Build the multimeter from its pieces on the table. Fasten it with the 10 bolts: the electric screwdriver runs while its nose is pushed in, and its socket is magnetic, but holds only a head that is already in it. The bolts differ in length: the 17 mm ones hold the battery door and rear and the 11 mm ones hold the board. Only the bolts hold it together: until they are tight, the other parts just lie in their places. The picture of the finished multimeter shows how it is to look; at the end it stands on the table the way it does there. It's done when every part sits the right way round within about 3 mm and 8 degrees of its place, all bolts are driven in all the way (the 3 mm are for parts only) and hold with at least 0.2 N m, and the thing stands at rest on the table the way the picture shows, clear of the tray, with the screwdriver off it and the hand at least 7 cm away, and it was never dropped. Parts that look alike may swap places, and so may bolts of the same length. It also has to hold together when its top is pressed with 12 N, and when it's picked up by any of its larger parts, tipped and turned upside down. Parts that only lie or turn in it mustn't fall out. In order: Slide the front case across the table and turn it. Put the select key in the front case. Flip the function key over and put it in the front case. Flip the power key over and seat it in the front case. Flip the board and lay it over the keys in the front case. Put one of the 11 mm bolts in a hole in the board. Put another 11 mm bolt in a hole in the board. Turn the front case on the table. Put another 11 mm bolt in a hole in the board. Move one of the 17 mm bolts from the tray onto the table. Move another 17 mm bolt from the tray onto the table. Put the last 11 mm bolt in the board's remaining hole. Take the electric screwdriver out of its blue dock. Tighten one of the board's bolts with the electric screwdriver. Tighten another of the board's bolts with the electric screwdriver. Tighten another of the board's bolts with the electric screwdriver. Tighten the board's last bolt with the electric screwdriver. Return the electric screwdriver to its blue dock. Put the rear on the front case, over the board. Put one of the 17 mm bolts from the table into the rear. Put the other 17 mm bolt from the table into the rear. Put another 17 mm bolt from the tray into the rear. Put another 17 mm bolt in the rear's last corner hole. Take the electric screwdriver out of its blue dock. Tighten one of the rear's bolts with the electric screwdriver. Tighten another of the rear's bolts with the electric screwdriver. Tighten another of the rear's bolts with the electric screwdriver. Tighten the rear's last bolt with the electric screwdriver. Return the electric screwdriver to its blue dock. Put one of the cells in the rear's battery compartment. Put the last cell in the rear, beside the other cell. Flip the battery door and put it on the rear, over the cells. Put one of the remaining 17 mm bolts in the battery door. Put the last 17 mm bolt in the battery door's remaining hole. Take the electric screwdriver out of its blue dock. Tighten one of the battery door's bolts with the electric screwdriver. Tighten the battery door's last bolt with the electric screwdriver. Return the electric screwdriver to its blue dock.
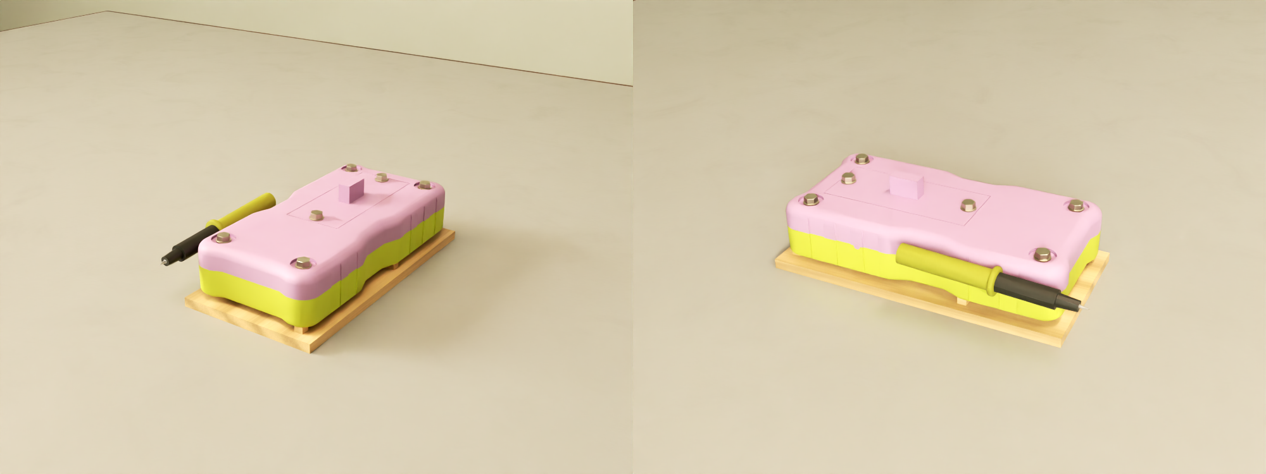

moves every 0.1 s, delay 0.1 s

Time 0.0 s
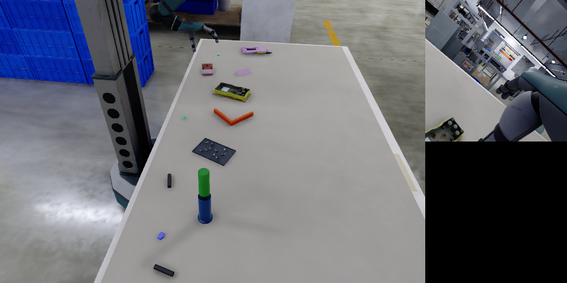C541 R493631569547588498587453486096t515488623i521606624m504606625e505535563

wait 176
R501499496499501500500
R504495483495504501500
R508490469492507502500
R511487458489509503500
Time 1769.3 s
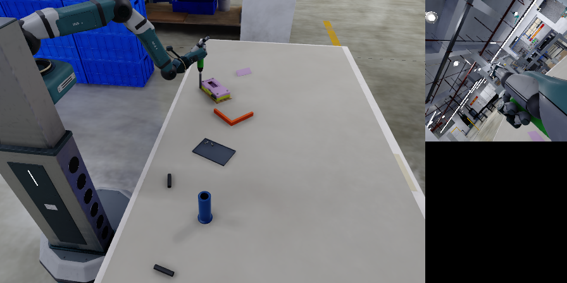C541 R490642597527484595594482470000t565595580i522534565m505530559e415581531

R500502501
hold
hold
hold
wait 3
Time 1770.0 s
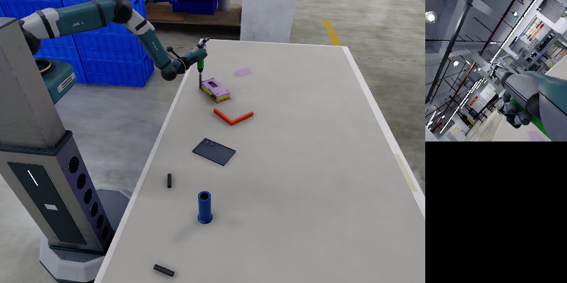C541 R490642597528484595594482470000t565595580i522534565m505530559e415582531

hold
hold
hold
R499501502
R499502502
hold
R499500502
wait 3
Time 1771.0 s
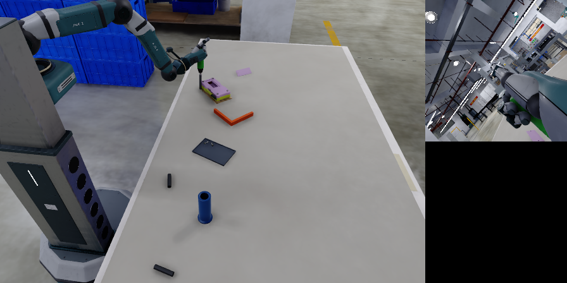C541 R490643597527484595594482470000t565595580i522534565m505530559e415583531

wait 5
R499499501
R499498501
R503496495504500501500
R509495487508500505500
R514496480512500507500
R516497476514500509500
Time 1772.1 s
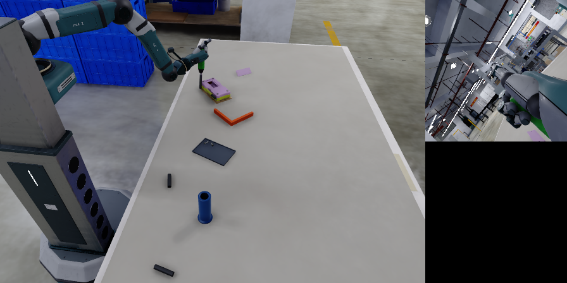C541 R492642594528479594594487469000t565595580i522534565m505530559e415582530

R517500474515500509500
R518502473515500509500
R518504474515500509500
R517505475514500509500
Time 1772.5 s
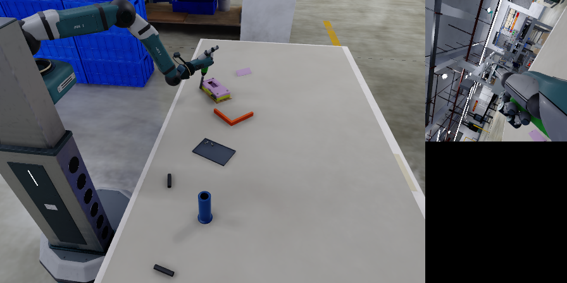C541 R500642582532462587595509469000t565595580i522534565m505530559e418584525

R512503482510500506500
R506499491
R502495497
R500493499500500500500
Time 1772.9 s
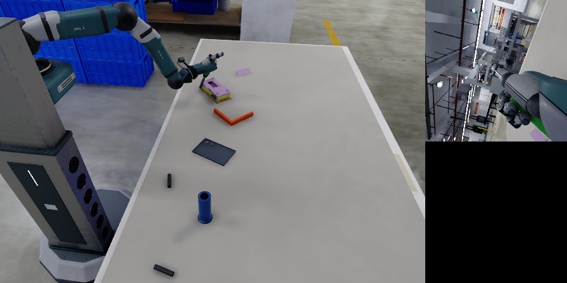C541 R504642576535455582593520470000t565595580i522534565m505530559e420586522

R499489502498500499500
R496484507496500497500
R491483514492500495500
R487486520488500492500
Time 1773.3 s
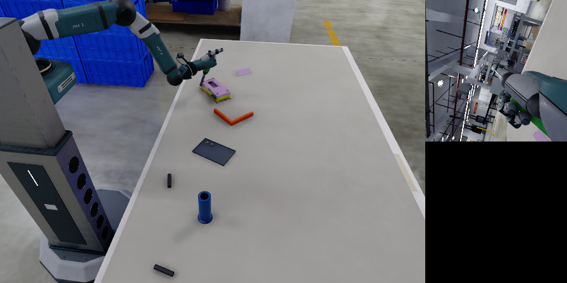C541 R503637578535457584594517470000t565595580i522534565m505531559e420582522

R484490524486500491500
R483492526486500491500
R483491526486500490500
R482491526486500490500
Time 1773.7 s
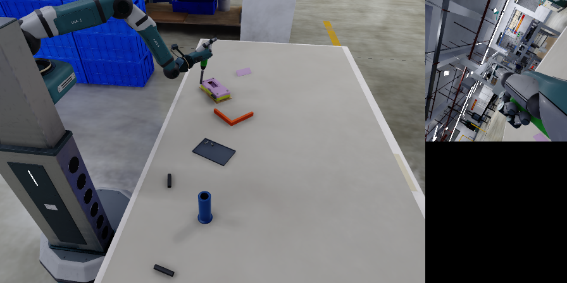C541 R497634586531469590595501468000t565596580i522534565m505531559e417576526

R484492523488500491500
R486493519490499493500
R491496512493500496500
R496498506
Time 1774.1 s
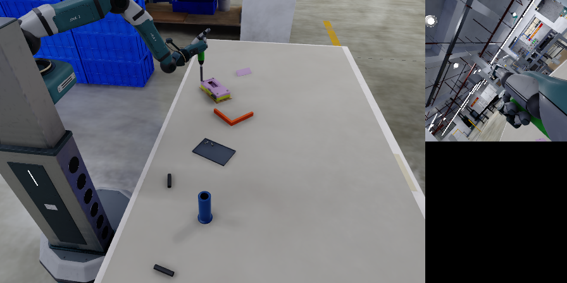C541 R490631596527482595594483470000t565596580i522534565m505531559e414573529

hold
hold
hold
hold
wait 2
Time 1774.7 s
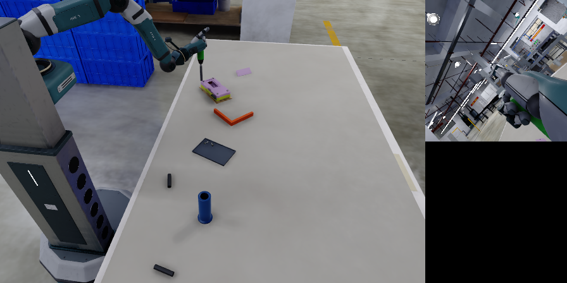C541 R490631597527483595594482470000t565596580i522534565m505531559e413572530

R499499500499500500500
hold
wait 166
R501498490500501500500
R504496475500504500500
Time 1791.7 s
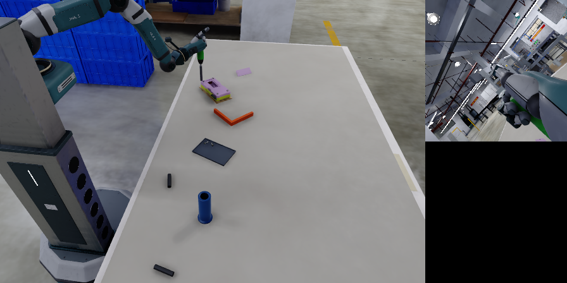C541 R490631597527484595594482470000t565596580i522534565m505531559e413572530

R507494460499506500500
R508493453499507500500
R508492450499508500500
R509493449500508500500
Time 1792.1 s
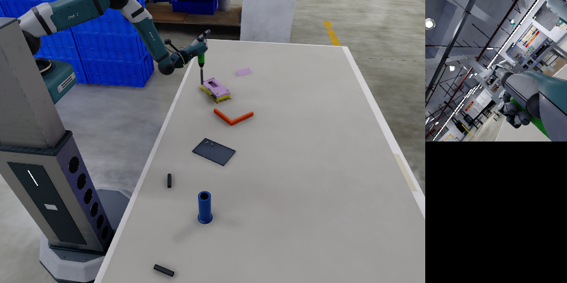C541 R492630585533484593592482464000t565596580i522534565m505531559e416567524

R509493449500508500500
R509493448500509500500
R509493448499509499500
R509492448500509499500
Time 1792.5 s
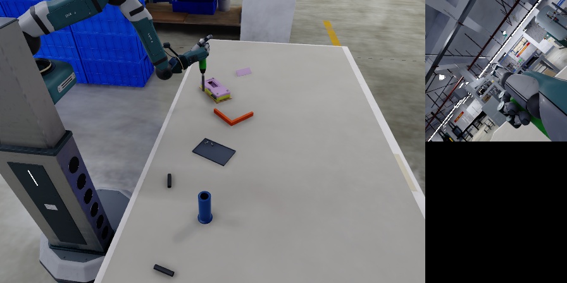C541 R496627561545484588586482453000t565596580i522534565m505531559e419561515

R509492448500509500500
R509492448500509500500
R509492448499509500500
R509493448499509500500
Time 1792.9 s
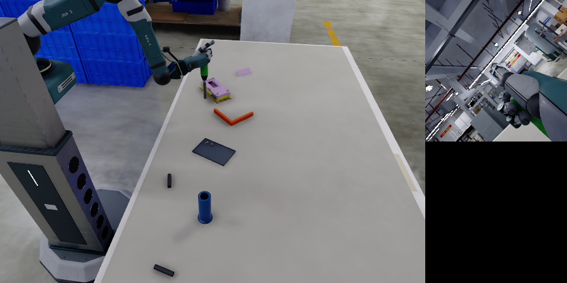C541 R500624539556484581579481442000t565596580i522534565m505531559e421557505

R509492448500509500500
R509493448500509500500
R509492448499510500500
R509493448499510500500
